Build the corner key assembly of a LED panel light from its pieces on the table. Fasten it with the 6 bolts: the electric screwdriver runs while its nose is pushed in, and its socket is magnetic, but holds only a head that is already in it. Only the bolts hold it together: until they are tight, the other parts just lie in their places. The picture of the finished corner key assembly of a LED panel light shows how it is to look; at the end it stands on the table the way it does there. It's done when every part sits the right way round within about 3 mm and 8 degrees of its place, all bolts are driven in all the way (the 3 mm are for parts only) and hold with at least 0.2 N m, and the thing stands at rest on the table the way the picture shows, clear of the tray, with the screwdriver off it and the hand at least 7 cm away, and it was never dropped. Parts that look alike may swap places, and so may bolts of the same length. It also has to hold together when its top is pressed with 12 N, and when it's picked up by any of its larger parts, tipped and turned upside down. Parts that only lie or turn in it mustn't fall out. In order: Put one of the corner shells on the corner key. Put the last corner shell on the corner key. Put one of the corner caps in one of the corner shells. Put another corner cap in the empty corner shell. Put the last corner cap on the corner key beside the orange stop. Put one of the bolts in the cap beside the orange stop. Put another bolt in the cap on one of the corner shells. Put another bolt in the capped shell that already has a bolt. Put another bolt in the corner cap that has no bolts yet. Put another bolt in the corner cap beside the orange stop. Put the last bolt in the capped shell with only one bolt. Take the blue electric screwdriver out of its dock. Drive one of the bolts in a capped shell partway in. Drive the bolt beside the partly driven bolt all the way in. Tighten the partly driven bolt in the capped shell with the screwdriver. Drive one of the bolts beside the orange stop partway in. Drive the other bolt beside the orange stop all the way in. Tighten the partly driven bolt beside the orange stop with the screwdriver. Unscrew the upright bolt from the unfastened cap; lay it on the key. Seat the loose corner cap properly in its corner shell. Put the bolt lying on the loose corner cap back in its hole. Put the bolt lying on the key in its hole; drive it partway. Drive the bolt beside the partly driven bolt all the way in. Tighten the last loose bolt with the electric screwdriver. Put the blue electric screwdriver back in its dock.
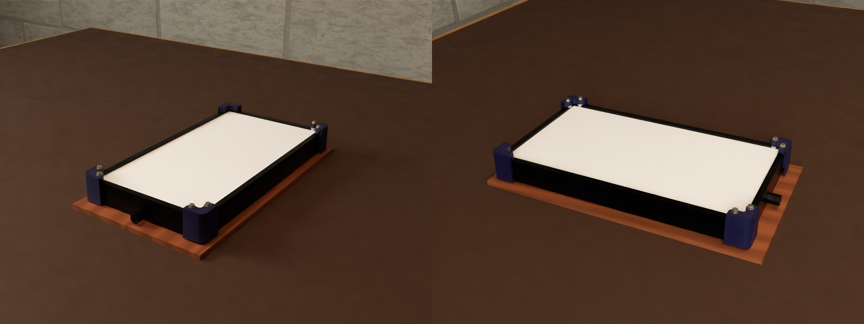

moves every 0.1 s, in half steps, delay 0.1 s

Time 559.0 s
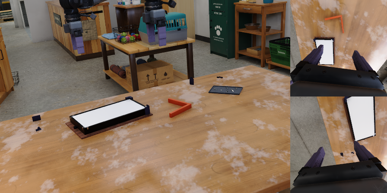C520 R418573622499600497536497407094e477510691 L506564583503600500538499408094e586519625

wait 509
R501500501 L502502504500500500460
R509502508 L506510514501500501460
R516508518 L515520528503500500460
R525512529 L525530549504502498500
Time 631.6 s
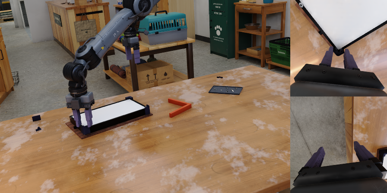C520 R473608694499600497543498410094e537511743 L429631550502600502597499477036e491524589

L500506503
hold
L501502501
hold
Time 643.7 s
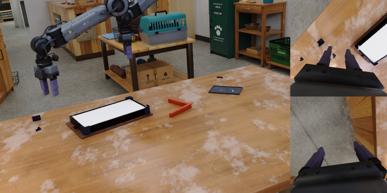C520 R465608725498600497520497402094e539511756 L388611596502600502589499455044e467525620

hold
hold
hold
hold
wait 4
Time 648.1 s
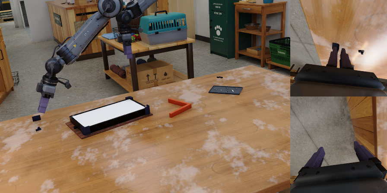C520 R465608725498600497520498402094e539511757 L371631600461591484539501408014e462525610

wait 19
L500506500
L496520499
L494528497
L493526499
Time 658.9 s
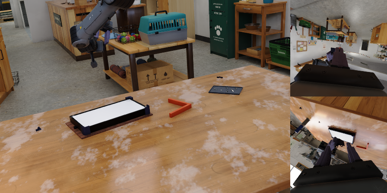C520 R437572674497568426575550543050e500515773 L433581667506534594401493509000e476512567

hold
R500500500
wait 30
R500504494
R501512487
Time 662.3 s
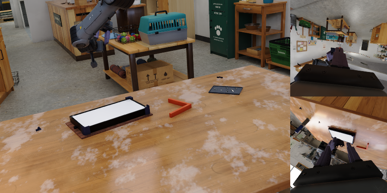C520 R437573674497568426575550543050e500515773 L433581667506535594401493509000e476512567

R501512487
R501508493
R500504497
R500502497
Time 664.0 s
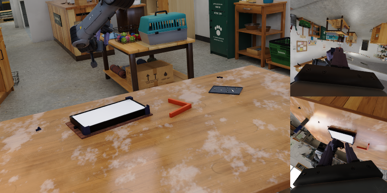C520 R437575671497568426575550543038e499516771 L433581667506535594401493509000e476512567

R500500500500500500497
hold
R500500500500500500497
hold
R500500500500500500497
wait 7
L500500500501500499500
hold
hold
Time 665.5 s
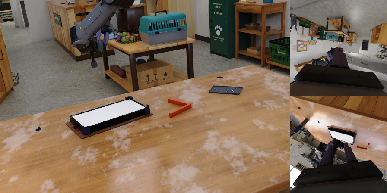C520 R437575671497568426575550543036e499516771 L433581667507534594401493509000e476513567

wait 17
B500501504
B500502511
B500503519
B500503526
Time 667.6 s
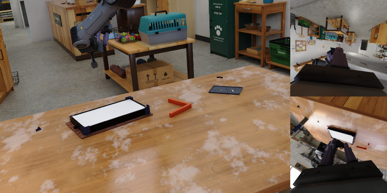C520 R437575669499568426574550545036e496516770 L433581664504534594400493506000e479513566

B500504533
B500506540
B500507547
B501507553
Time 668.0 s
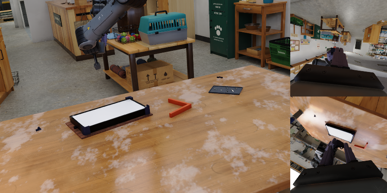C520 R437575659508568427568550554036e483516767 L434581654492534594400493494000e491513562

B501508559
B500509564
B500510568
B500510572
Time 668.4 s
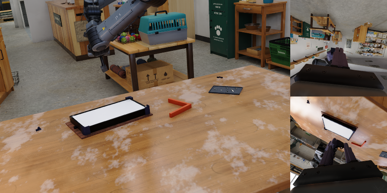C520 R439575645522568430556550566036e464517759 L437581639474534590403493475000e512513560

B500511576
B500511579
B500511580
B500511581
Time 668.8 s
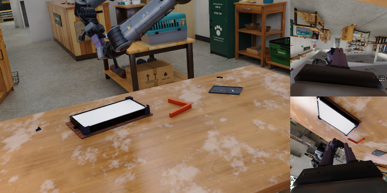C520 R446575627538568437538550578036e443517745 L445581621453534582412493453000e537512562

B500512582
B500512581
B500511580
B500511579
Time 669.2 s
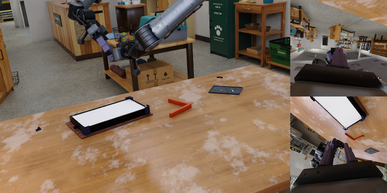C520 R457575612553568449518550585036e425517724 L458581606435534567427493432000e561512571

B500511577
B500510573
B500509569
B500509565
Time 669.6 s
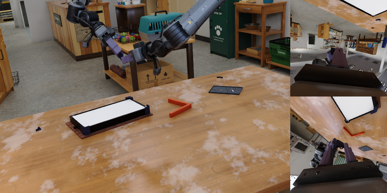C520 R471575600563568462498550587036e414517703 L473581595421534551444493417000e581512585

B500509560
B500508555
B500507549
B501506542
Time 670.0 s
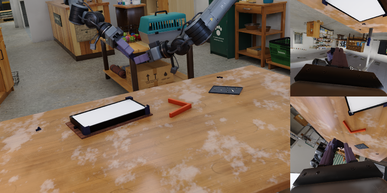C520 R483575594569568474483550585036e409517685 L486581589413534537459493409000e594512597

B501505535
L499498499 B500503528
B500502520
B500502513
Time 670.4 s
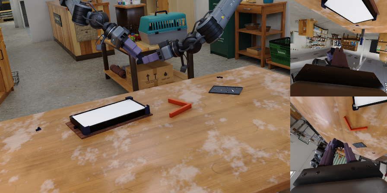C520 R489575592571568480476550583036e407516676 L492581587411534529467493406000e600512605

hold
hold
hold
R500500500
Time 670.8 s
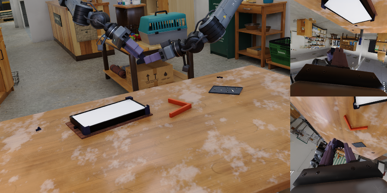C520 R489575591571568480475550583036e407516675 L493581586410534528468493405000e600512606

hold
hold
hold
hold
L500500500
hold
R500500500
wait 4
L500500500500500500509
hold
hold
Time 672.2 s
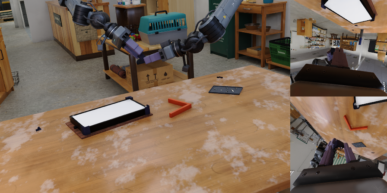C520 R490575591571568480475550583036e407516675 L493581586410534528468493405005e600512606

hold
R493494502 L504498498
R482486505 L513496495
R462492502500506506500 L524490492
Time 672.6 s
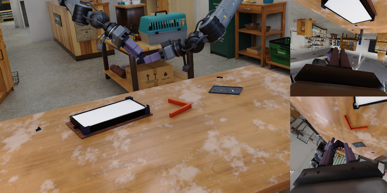C520 R488574592571568480475550583036e406516675 L494580586410534528468493405009e601512605

R438510496503514514500 L537486491
R423528490505520521500 L544484489
R416540486508522524500 L544486486
R413546486509524525500 L534490488
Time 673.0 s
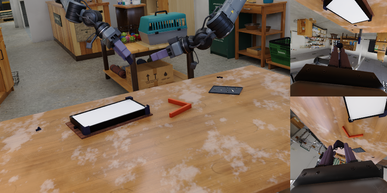C520 R472579590558578474480544588036e401512679 L503577583410534528468493405009e607507605

R411546486509526525500 L524494490
R411548486512526522500 L515496495
R412550485515526522500
R412550482515526522500
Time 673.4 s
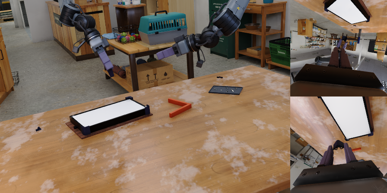C520 R452590586537589473491533594036e399511678 L507576582410534528468493405009e610506604

R411552486517524519500
R409554488520524519500
R408552486522524518500
R408554489523524514500
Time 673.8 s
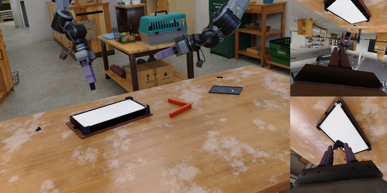C520 R432602583520596481505518598036e399513671 L507576582410534528468493405009e610506604

R405554489524524512500
R409558491524522512500
R421566493524520509500
R442570497520514505500
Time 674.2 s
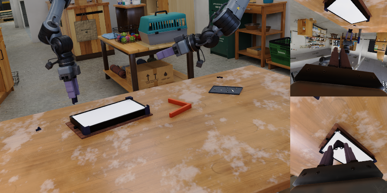C520 R412616581510599497521501598036e401514657 L507576582410534528468493405009e610506604

R469566498511508503500
R489556500
R499540501501502501500
R500524500
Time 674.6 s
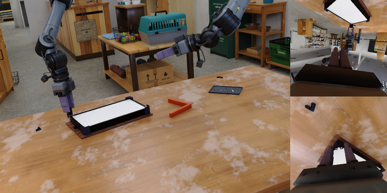C520 R408629581509600502525496597036e406514646 L507576582410534528468493405009e610506604

R499512499
R499508501
R500506500
R501504499
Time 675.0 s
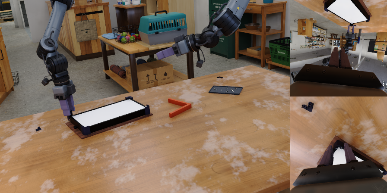C520 R408631581509600502525496597036e407515644 L507576582410534528468493405009e609506604

hold
hold
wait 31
R503502500
R504506501
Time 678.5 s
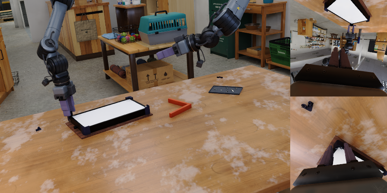C520 R408631581509600502525496597036e407515644 L507576582410534528468493405009e609506604

R507510501
R507508498
R506506497
R504506498
